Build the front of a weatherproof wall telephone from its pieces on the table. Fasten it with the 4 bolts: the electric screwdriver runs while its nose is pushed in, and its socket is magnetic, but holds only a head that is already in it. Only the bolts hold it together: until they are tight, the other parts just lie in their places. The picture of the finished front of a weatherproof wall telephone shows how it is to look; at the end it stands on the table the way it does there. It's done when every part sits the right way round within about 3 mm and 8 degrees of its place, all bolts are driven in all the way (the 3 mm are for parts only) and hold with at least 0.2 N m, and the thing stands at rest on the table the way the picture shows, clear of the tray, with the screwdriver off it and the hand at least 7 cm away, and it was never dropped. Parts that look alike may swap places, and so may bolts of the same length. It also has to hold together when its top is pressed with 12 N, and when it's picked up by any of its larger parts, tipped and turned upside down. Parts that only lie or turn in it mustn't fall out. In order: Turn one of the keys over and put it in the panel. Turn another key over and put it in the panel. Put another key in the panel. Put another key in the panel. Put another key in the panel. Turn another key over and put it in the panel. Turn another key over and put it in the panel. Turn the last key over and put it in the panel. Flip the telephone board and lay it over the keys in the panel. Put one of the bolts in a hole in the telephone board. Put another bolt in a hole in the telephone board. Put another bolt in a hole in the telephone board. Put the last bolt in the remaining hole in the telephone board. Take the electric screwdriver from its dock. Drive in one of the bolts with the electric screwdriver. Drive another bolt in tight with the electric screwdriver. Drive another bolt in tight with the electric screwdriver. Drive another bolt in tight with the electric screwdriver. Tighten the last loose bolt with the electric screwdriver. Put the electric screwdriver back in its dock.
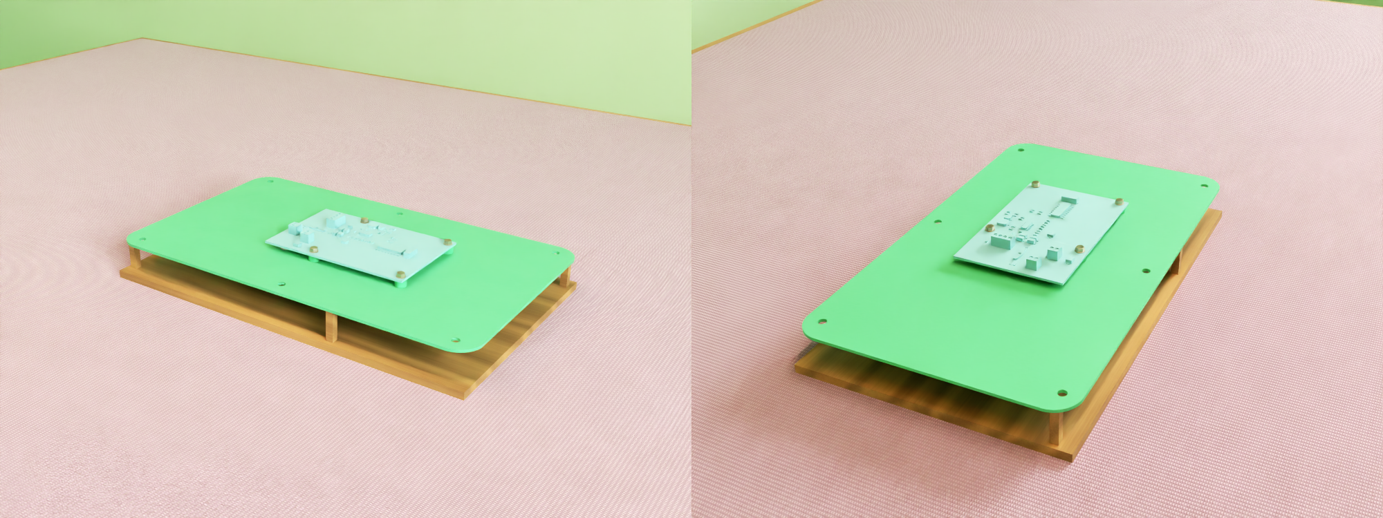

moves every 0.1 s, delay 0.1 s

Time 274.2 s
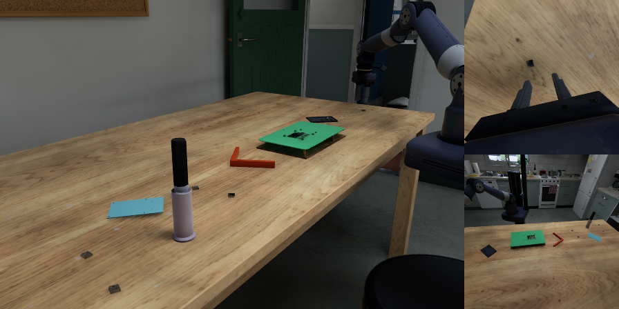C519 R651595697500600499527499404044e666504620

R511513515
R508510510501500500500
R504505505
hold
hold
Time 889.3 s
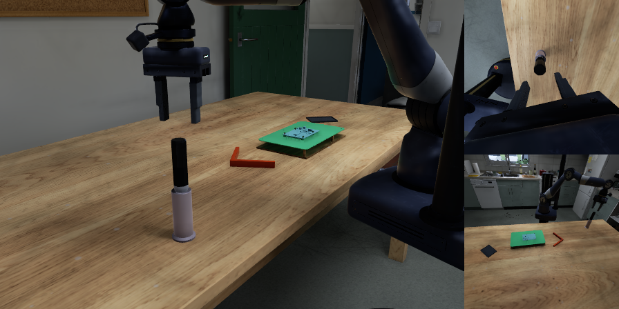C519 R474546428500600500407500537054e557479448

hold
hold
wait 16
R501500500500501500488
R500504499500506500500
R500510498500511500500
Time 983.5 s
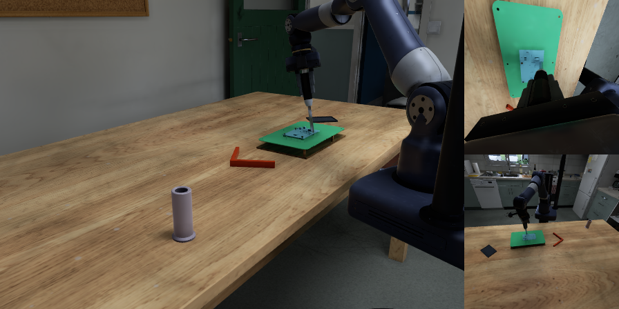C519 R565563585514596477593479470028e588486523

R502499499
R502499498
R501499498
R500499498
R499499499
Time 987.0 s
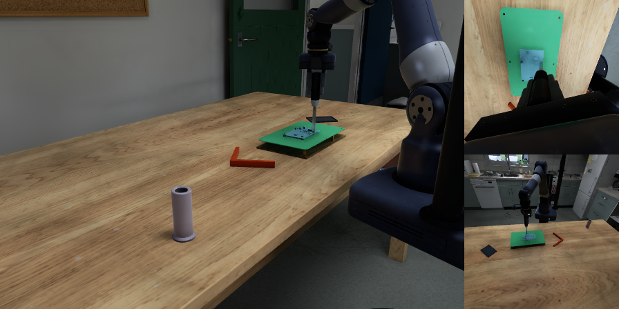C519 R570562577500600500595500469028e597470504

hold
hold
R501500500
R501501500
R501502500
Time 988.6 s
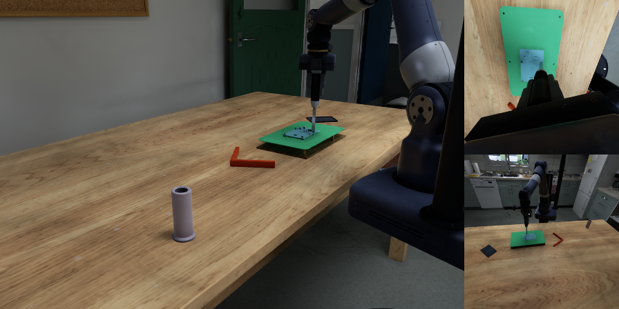C519 R569563577500600500595500469028e597470505

hold
hold
hold
hold
hold
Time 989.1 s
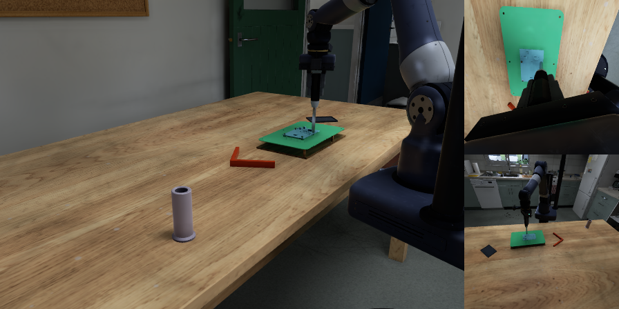C519 R570563577500600500595500469028e597470505

hold
hold
hold
hold
hold
hold
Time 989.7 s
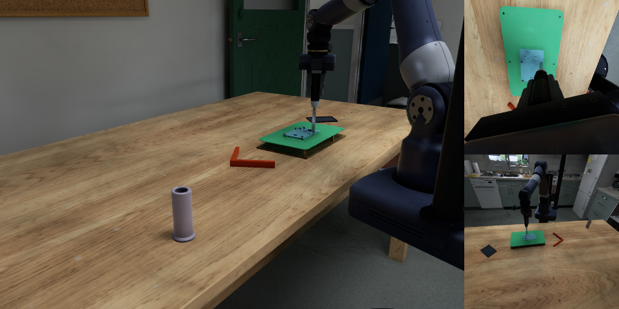C519 R570563577500600500595500469028e597470505

hold
hold
hold
hold
hold
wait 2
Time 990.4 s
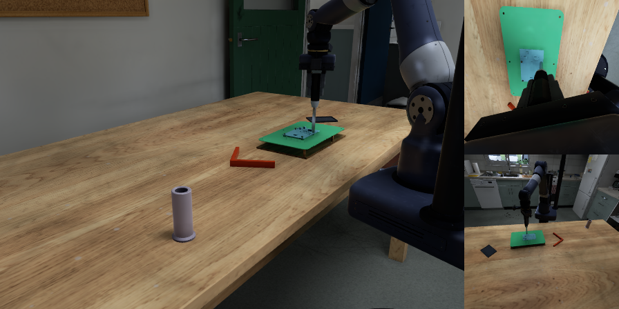C519 R570563577500600500595500469028e597470505

hold
hold
hold
hold
hold
hold
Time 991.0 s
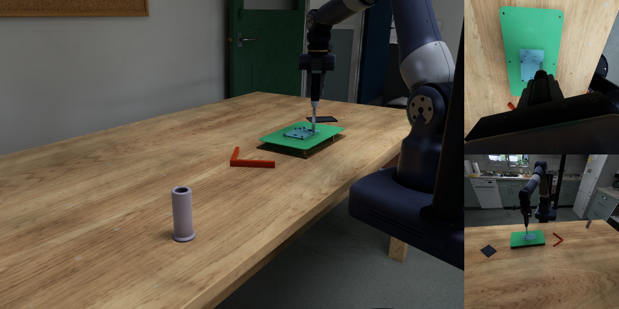C519 R570563577500600500595500469028e597470505

hold
hold
hold
hold
hold
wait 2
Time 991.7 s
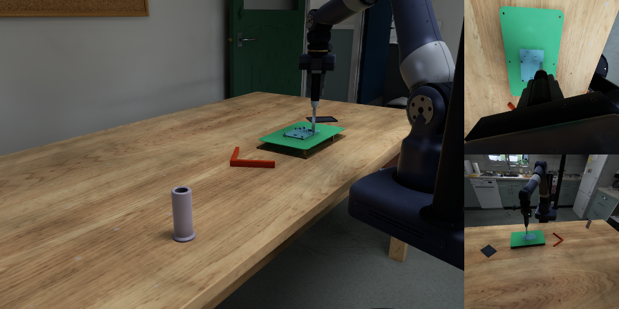C519 R570563577500600500595500469028e597470505

hold
hold
hold
hold
hold
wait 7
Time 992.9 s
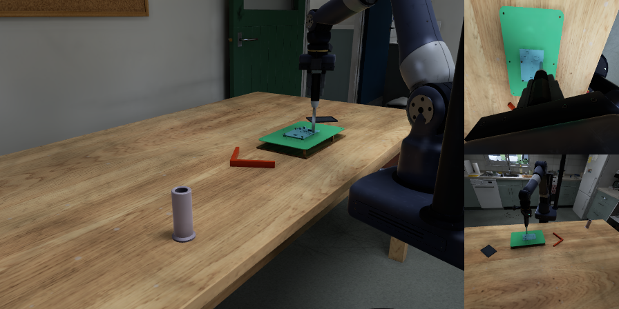C519 R570563577500600500595500469028e597470505

hold
hold
hold
hold
hold
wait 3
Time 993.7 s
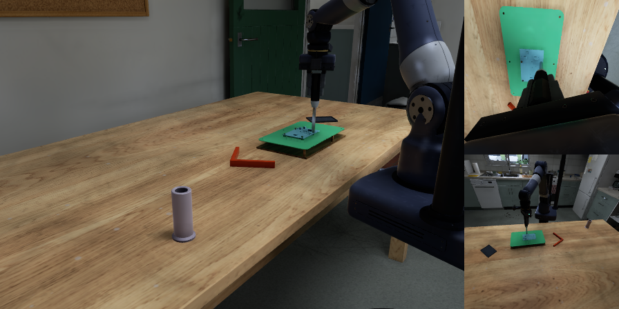C519 R570563577500600500595500469028e597470505

hold
hold
hold
hold
R501503500
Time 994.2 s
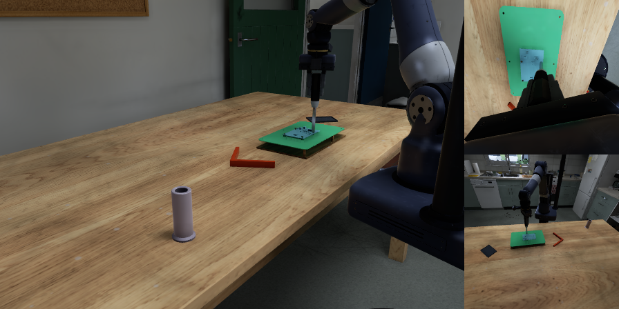C519 R569563577500600500595500469028e597470505

hold
hold
hold
hold
hold
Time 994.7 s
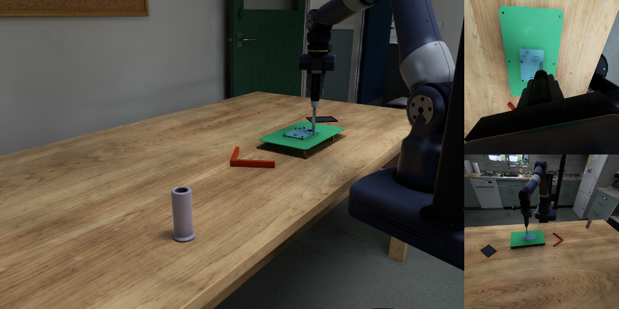C519 R570563577500600500595500469028e597470505

hold
hold
hold
hold
hold
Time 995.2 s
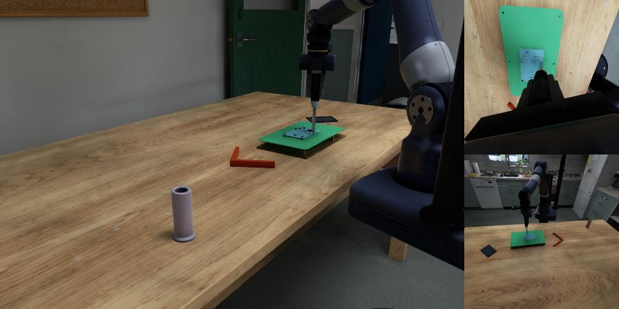C519 R570563577500600500595500469028e597470505

hold
hold
hold
hold
hold
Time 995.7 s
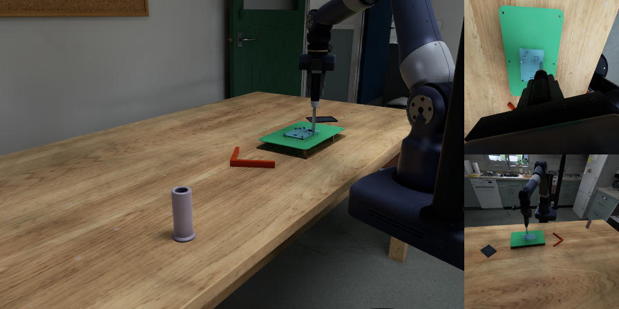C519 R570563577500600500595500469028e597470505

hold
hold
hold
hold
hold
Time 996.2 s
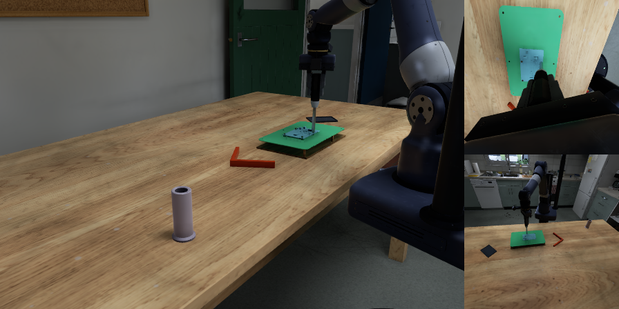C519 R570563577500600500595500469028e597470505

hold
hold
hold
hold
hold
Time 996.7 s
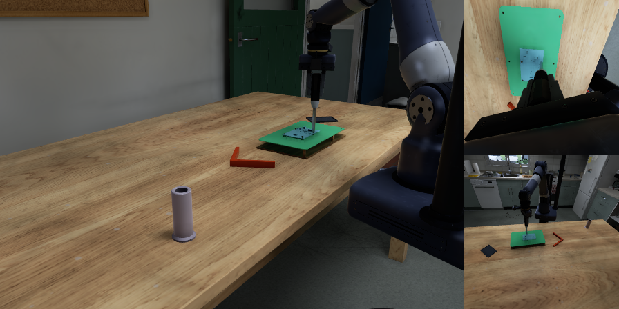C519 R570563577500600500595500469028e597470505

hold
hold
hold
hold
hold
